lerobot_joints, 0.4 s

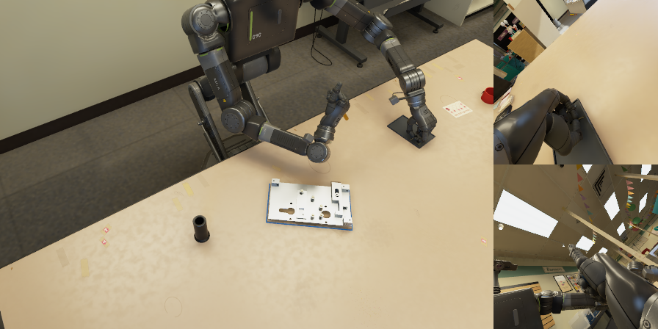R joints 37 -1 -32 61 149 -94 -15, 374 44 257, -87 29 40, 48 64 60, 0, tips 67 94 79, 22 36 73, 5 31 69, -11 27 64, -28 39 74. L joints 41 49 -45 84 41 -54 30, 568 345 -1, 0 -1 -100, -100 -2 0, 0, tips 18 -38 106, 20 -52 108, 7 -43 68, -10 -41 61, -21 -40 55. Torso joints 272. Base. Camera 1073 -720 1057, -54 35 -77, 54 84 0
{"right_j1.pos": 36.6, "right_j2.pos": -1.2, "right_j3.pos": -31.6, "right_j4.pos": 60.6, "right_j5.pos": 148.7, "right_j6.pos": -93.9, "right_j7.pos": -15.0, "right_grip.pos": 0, "right_thumb_x.pos": 66.7, "right_thumb_y.pos": 94.2, "right_thumb_z.pos": 79.4, "right_index_x.pos": 21.9, "right_index_y.pos": 35.9, "right_index_z.pos": 73.4, "right_middle_x.pos": 4.8, "right_middle_y.pos": 31.4, "right_middle_z.pos": 69.1, "right_ring_x.pos": -11.2, "right_ring_y.pos": 27.1, "right_ring_z.pos": 63.9, "right_little_x.pos": -27.5, "right_little_y.pos": 39.2, "right_little_z.pos": 73.9, "left_j1.pos": 41.0, "left_j2.pos": 48.6, "left_j3.pos": -45.1, "left_j4.pos": 84.0, "left_j5.pos": 41.1, "left_j6.pos": -53.9, "left_j7.pos": 30.1, "left_grip.pos": 0, "left_thumb_x.pos": 17.6, "left_thumb_y.pos": -37.9, "left_thumb_z.pos": 105.8, "left_index_x.pos": 19.8, "left_index_y.pos": -51.8, "left_index_z.pos": 107.8, "left_middle_x.pos": 6.6, "left_middle_y.pos": -43.4, "left_middle_z.pos": 68.4, "left_ring_x.pos": -9.6, "left_ring_y.pos": -41.2, "left_ring_z.pos": 61.0, "left_little_x.pos": -20.9, "left_little_y.pos": -40.2, "left_little_z.pos": 55.0, "t1.pos": 272.0, "forward.pos": 0.0, "left.pos": 0.0, "turn_left.pos": 0.0}

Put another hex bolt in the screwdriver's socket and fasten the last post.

{"right_j1.pos": 36.7, "right_j2.pos": -1.2, "right_j3.pos": -31.6, "right_j4.pos": 60.8, "right_j5.pos": 148.7, "right_j6.pos": -93.9, "right_j7.pos": -15.1, "right_grip.pos": 0, "right_thumb_x.pos": 64.3, "right_thumb_y.pos": 95.6, "right_thumb_z.pos": 80.0, "right_index_x.pos": 22.2, "right_index_y.pos": 36.1, "right_index_z.pos": 68.6, "right_middle_x.pos": 4.9, "right_middle_y.pos": 33.8, "right_middle_z.pos": 62.5, "right_ring_x.pos": -11.5, "right_ring_y.pos": 29.5, "right_ring_z.pos": 58.8, "right_little_x.pos": -27.6, "right_little_y.pos": 39.3, "right_little_z.pos": 71.0, "left_j1.pos": 39.9, "left_j2.pos": 48.3, "left_j3.pos": -42.3, "left_j4.pos": 85.1, "left_j5.pos": 40.3, "left_j6.pos": -55.9, "left_j7.pos": 29.1, "left_grip.pos": 0, "left_thumb_x.pos": 17.9, "left_thumb_y.pos": -40.1, "left_thumb_z.pos": 104.8, "left_index_x.pos": 19.6, "left_index_y.pos": -49.8, "left_index_z.pos": 106.4, "left_middle_x.pos": 6.6, "left_middle_y.pos": -43.4, "left_middle_z.pos": 68.8, "left_ring_x.pos": -9.7, "left_ring_y.pos": -41.1, "left_ring_z.pos": 61.3, "left_little_x.pos": -20.6, "left_little_y.pos": -40.2, "left_little_z.pos": 54.9, "t1.pos": 272.0, "forward.pos": 0.0, "left.pos": 0.0, "turn_left.pos": 0.0}
